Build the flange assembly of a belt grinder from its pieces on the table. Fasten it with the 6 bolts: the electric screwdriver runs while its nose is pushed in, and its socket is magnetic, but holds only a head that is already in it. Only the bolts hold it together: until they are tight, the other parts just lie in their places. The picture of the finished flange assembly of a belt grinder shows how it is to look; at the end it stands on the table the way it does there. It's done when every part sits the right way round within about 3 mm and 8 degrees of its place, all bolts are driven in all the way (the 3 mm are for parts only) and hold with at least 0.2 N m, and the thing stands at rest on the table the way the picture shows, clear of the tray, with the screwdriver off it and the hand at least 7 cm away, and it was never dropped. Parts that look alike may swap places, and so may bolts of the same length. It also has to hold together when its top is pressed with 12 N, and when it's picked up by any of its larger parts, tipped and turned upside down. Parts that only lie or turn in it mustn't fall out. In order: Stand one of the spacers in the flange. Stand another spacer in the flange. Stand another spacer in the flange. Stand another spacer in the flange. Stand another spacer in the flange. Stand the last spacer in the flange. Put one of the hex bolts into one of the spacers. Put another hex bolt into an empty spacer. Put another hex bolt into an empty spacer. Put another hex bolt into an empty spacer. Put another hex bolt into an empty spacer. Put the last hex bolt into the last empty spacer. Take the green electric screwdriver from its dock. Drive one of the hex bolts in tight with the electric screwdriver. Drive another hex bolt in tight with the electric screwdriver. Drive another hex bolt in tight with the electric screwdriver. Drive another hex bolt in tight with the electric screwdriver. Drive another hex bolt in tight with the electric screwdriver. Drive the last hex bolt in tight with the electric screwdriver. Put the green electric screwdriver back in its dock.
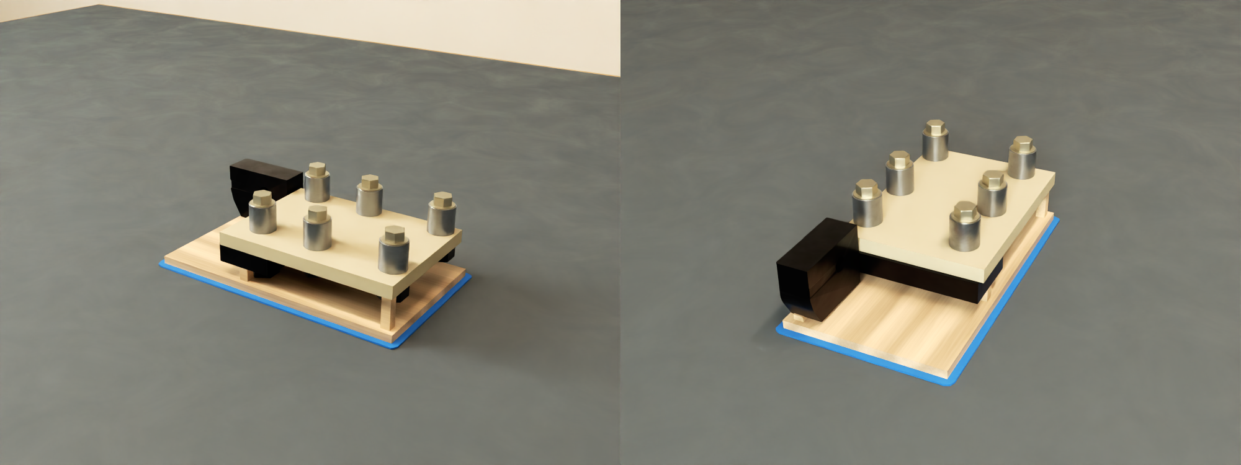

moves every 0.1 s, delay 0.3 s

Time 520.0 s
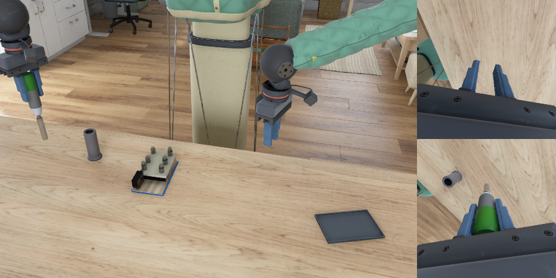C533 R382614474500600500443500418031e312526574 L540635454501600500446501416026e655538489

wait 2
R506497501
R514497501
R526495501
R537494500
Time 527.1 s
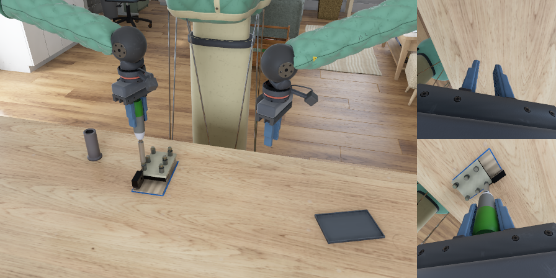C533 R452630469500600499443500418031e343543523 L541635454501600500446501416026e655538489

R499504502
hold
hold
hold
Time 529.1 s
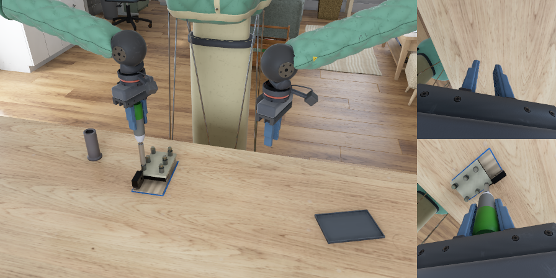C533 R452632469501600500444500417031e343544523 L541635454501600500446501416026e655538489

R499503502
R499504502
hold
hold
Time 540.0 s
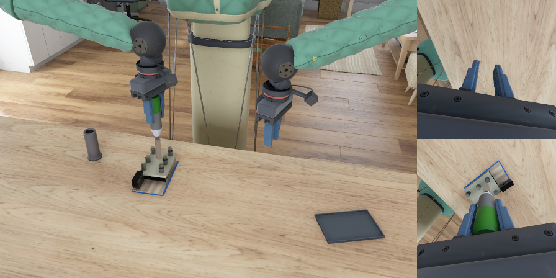C533 R464627468500600501443501418031e351544515 L541635454501600500446501416026e656538489

R500503497
R500502501
hold
R499499502e503500497
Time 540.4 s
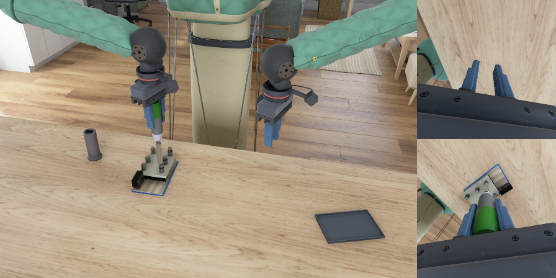C533 R465629464500600504443503418031e353545513 L541635454501600500446501416026e656538489

hold
R499499501
R499500500
hold
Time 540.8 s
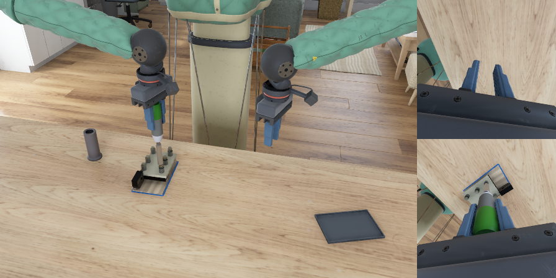C533 R465630464500600504443503418031e353545513 L541635454501600500446501416026e656538489

R499500501
hold
R499499501
hold
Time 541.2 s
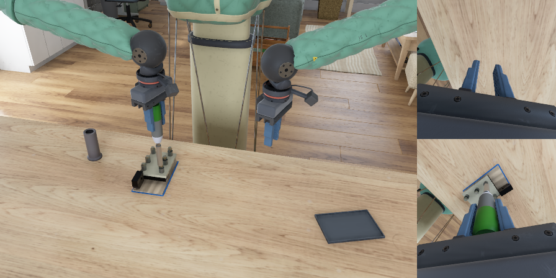C533 R465630464500600504443503418031e353545512 L541635454501600500446501416026e656538489

hold
hold
hold
hold
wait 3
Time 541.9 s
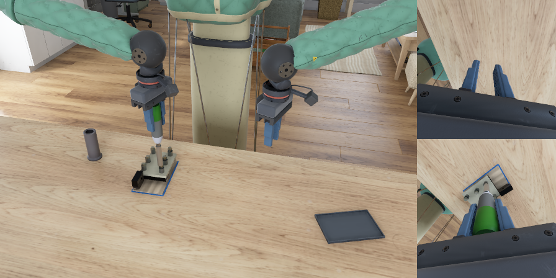C533 R465630464501600504443504418031e353545513 L541635454501600500446501416026e656538489

R499499502500500500500
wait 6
R499499501
hold
hold
hold
hold
hold
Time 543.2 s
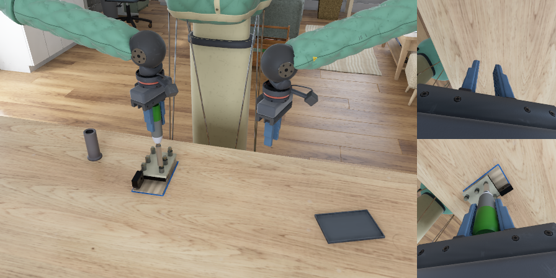C533 R465630464501600504443504418031e353545513 L541635454501600500446501416026e656538489

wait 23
R500495502
R499492503
R498491506498500500500
R496491509497500500500
R496492510497500501500
R497494508
hold
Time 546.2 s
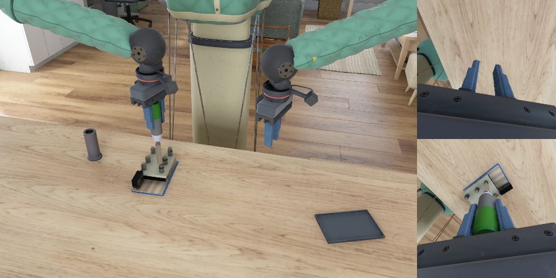C533 R465629465501600503443503418031e352545513 L541635454501600500446501416026e656538489

hold
hold
R499498501499500500500
hold
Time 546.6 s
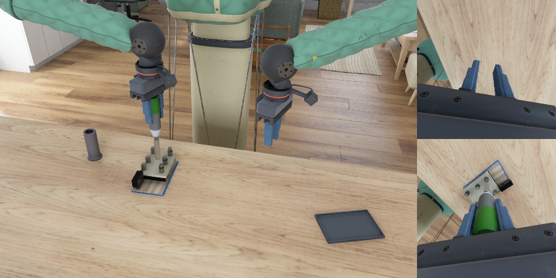C533 R464627468500600501443500418031e351544514 L541635454501600500446501416026e656538489

hold
hold
hold
hold
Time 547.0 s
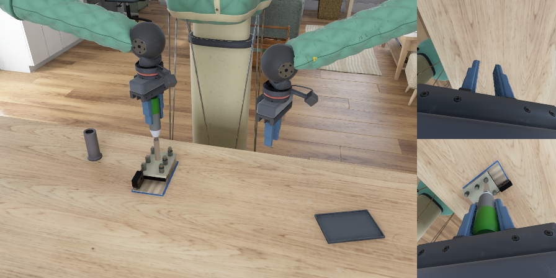C533 R464627467500600500443500418031e351544515 L541635454501600500446501416026e656538489

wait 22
R502498500
R504500498
R505502497
R503503498
R502502500
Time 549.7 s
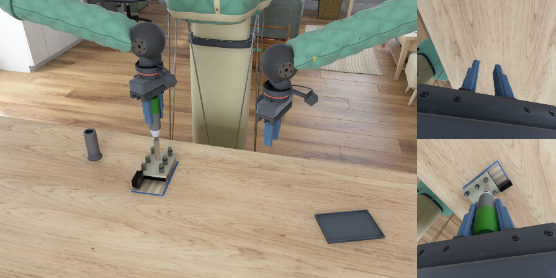C533 R464627467500600500443500418031e351544514 L541635454501600500446501416026e656538489

R500501501
R500500502
R499500502
hold
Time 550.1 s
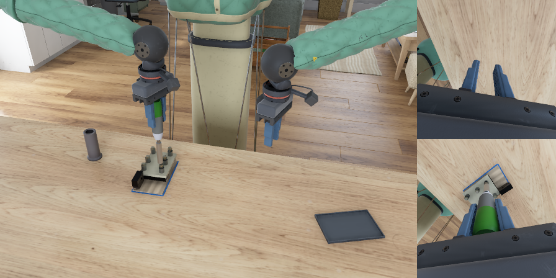C533 R466629466500600500443500418031e353545513 L541635454501600500446501416026e656538489

R499500501
hold
R500500501
hold
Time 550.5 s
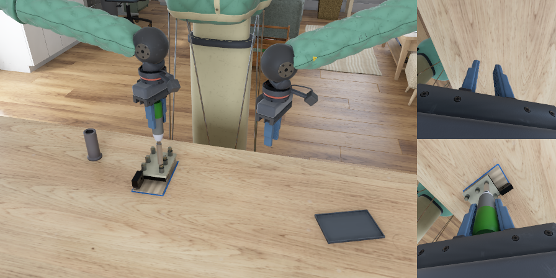C533 R466630466500600500443500418031e353545513 L541635454501600500446501416026e656538489

R499499501
hold
hold
hold
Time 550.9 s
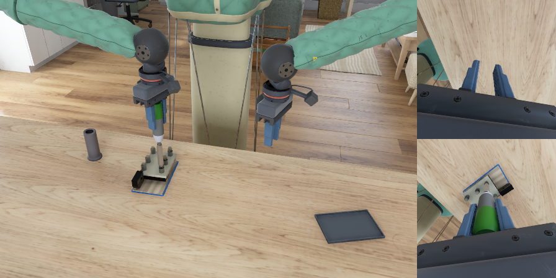C533 R466630466500600500443500418031e353546513 L541635454501600500446501416026e656538489

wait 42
R500496502
R499493502
R497491504
R495490506
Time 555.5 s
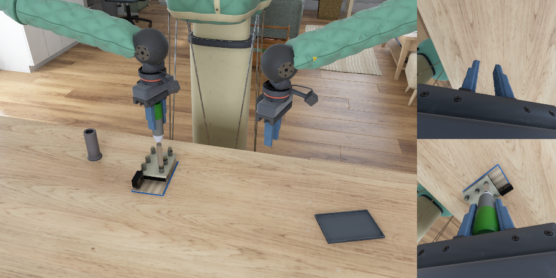C533 R466630466500600500443500418031e353546513 L541635454501600500446501416026e656538489

R496492507
R497493506
R498496504
hold
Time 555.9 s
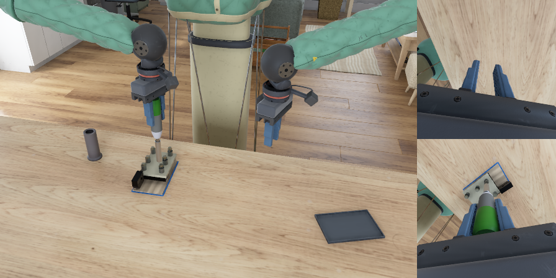C533 R465628467500600500443500418031e351545514 L541635454501600500446501416026e656538489

hold
hold
hold
hold
hold
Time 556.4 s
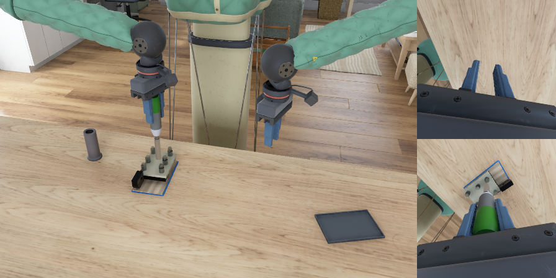C533 R464627468500600500443500418031e351544515 L541635454501600500446501416026e656538489

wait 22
R500498500
R501500496501500500500e507500494
R503501493502499499500
R503502493502499499500
R503503496
R501502498501500500500
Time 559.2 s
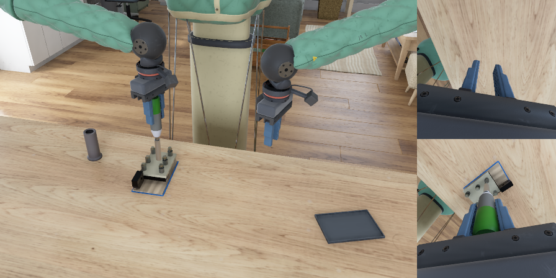C533 R465627467500600501443501418031e351544514 L541635454501600500446501416026e656538489

R499501500
hold
R498500502
hold
